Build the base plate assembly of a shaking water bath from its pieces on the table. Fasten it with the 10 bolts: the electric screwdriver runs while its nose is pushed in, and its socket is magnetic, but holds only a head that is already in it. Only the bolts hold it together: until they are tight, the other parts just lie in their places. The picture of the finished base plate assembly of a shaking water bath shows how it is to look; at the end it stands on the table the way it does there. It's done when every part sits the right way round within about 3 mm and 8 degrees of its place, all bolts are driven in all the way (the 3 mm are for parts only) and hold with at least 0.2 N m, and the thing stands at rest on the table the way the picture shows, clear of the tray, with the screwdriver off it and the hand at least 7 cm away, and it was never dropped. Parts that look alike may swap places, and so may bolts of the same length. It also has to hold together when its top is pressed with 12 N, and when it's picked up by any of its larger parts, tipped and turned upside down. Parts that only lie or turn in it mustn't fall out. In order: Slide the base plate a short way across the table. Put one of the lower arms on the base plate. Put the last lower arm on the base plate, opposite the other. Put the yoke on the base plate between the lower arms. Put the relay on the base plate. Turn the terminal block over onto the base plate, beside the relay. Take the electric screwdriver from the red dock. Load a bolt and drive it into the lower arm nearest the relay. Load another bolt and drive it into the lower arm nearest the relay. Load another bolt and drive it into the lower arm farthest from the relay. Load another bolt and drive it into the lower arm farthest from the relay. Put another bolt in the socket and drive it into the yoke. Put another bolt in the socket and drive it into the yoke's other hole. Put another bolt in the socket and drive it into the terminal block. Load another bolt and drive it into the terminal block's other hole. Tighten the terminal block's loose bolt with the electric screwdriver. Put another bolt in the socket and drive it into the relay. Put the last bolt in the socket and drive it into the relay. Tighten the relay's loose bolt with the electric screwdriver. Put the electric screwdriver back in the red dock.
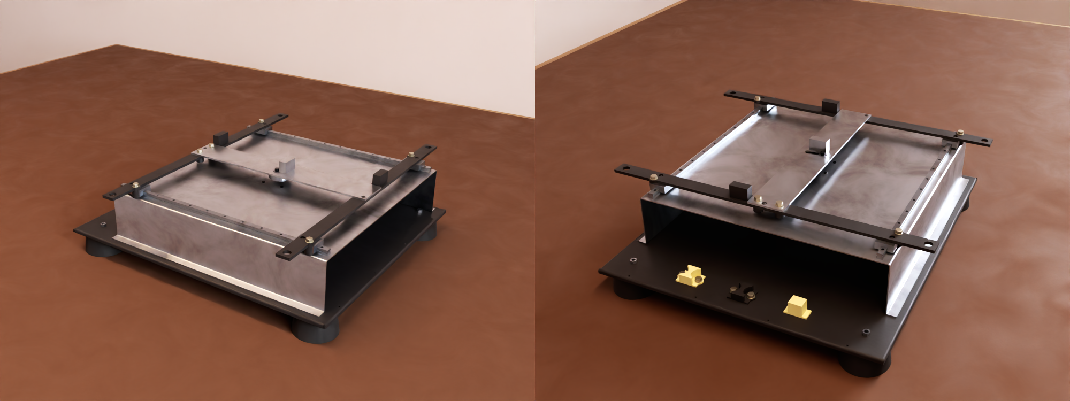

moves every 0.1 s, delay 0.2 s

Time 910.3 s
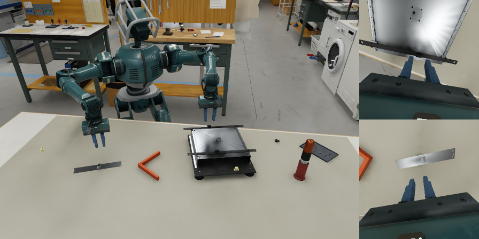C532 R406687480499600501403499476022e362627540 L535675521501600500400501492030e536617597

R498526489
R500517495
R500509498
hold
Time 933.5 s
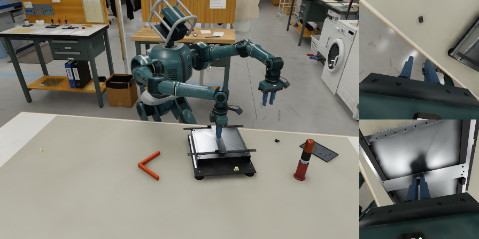C532 R544683500500600499507499400007e472626523 L611665542501600501405501467030e592613614

hold
hold
hold
hold
hold
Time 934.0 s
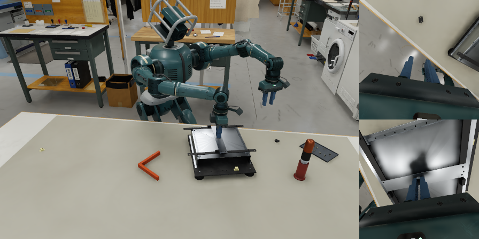C532 R544683500500600499508499400007e472627523 L611665542501600501405501468030e592613614

hold
R500500500500500500515
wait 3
R500499500
R500496499
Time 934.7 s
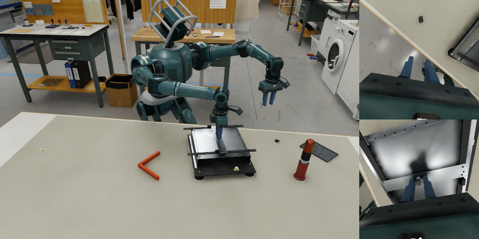C532 R544683500500600499508499400022e472626523 L611665542501600501405501467030e592613614

R500490499
R500482500
R500478501
R501480501
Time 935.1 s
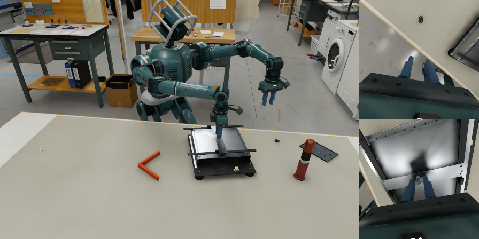C532 R544681499500600499508499400022e473625523 L611665542501600501405501467030e592613614

R501486501
hold
hold
hold
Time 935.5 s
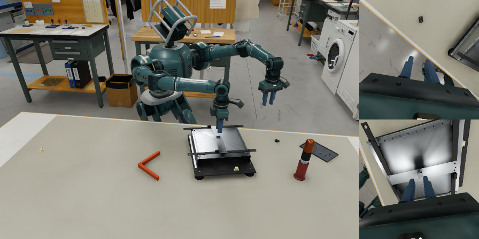C532 R544673500500600499508499400022e473622524 L611665542501600501405501467030e592613614

hold
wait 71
R499498500
R499495500
R500489499
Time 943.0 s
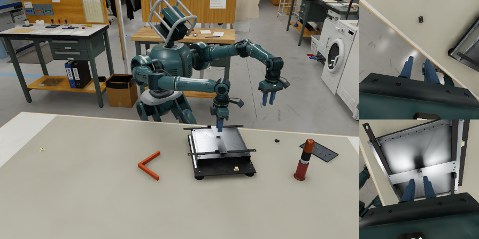C532 R544673500500600499508499400022e473622524 L611665542501600501405501467030e592613614

R500484499
R500483500
R499484501
R500487500
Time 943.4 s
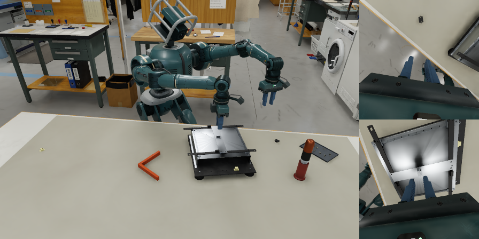C532 R544668499500600499508499400022e473619525 L611665542501600501405501467030e592613614

R500491500
R500495500
hold
hold
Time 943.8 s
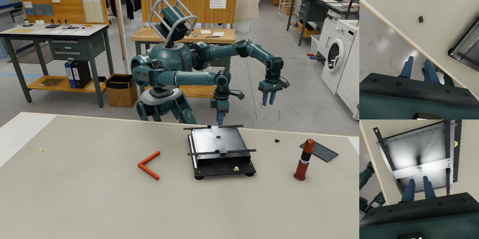C532 R543664499500600499508499400022e474618525 L611665542501600501405501468030e592613614

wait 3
B499499498
B496496489
B491491473
B485486455
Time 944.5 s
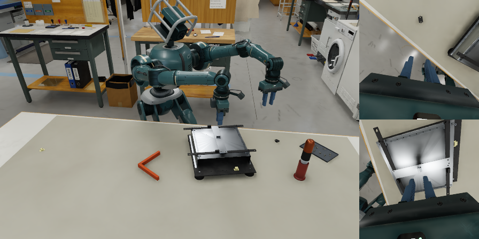C532 R543664499500600499507499400022e473618525 L611665541501600501405501468030e592613614

B479482441
B476480433
B474479429
B475479430
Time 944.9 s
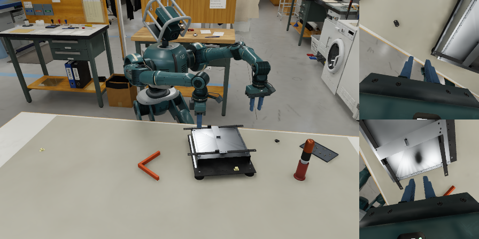C532 R509664494499600499491499400022e445618531 L583665524501600500401501484030e576613599

B477481436
B481484447
R502500500500500500500 B487488461
B493493478
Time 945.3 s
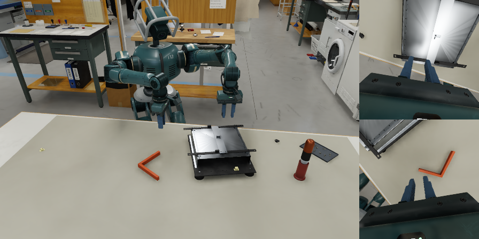C532 R470664495500600499473499404022e413618543 L548665511502600500400502502030e555613586

R501501500 B498496489
B500494485
B500487469
B499479452
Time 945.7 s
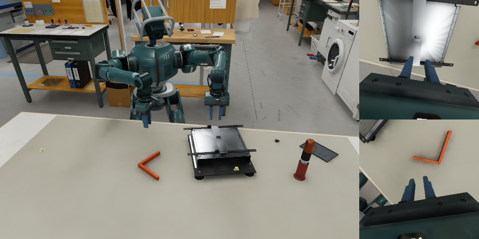C532 R461664496500600499469499405022e406618546 L540665508501600500400501507030e550613583

B498472439
B497469431
B497468428
B497469430
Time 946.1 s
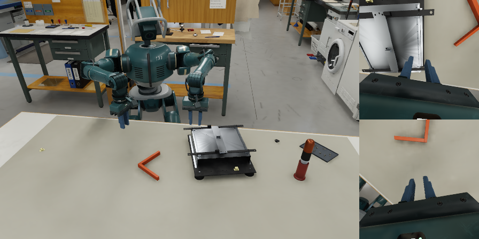C532 R424664496499600499453499412022e379618555 L504665495501600500403501524030e527613566

B498472437
B498476447
B499483461
B500491478
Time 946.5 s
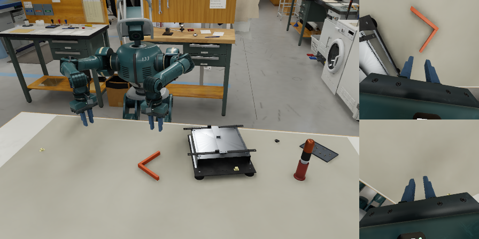C532 R385664503500600499437499422022e351618570 L463665487502600500409502541030e499613553

hold
hold
hold
hold
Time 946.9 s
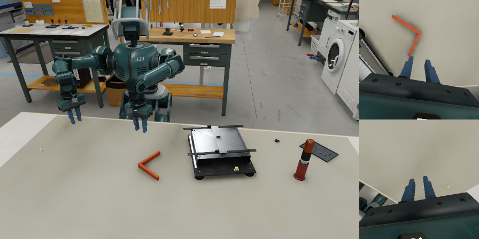C532 R378664505499600499434499424022e346618573 L455665487501600500410501544030e493613551

hold
hold
hold
hold
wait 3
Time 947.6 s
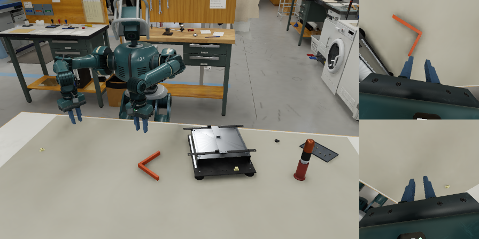C532 R377664505499600499434499425022e346618573 L455665487501600499410501545030e493612551

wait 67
R497498500
R493495500
R482496501500501500500
R471500502
R459508504500502500500
R452515505500502500504
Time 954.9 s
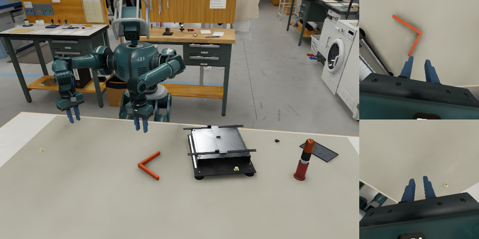C532 R372662506499600499434499425022e343617575 L455665487501600499410501545030e493613551

R449520505500502500500
R450523504500502500500
R452526503500503500500
R452528503500503500500
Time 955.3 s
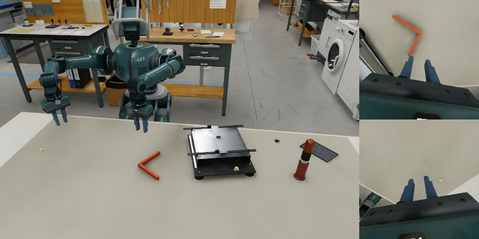C532 R355667507499600499432499426026e334620579 L455665487501600499410501545030e493613551

R453530502501503500500
R455531501
R460533501500502501503
R468533501
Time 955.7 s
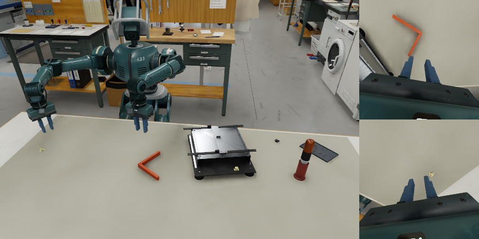C532 R333681509500600500429500430026e325628583 L455665487501600499410501545030e493612551

R477531502500501500494
R486527502500501500500
R493519501
R498512501
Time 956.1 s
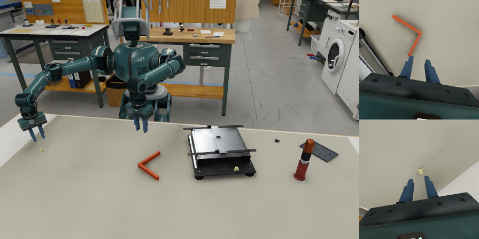C532 R321694509499600500428500431023e324635584 L455665487501600499410501545030e493612551

hold
R500502500
hold
hold
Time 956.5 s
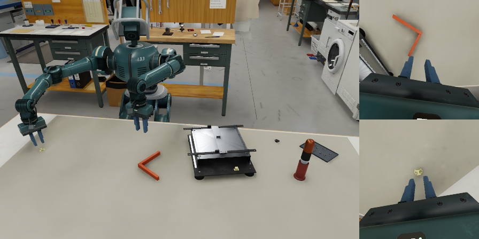C532 R320698510499600500427499431023e323636584 L455665487501600499410501545030e493613551

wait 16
R500502500
R500506500
R500512501
R499516501
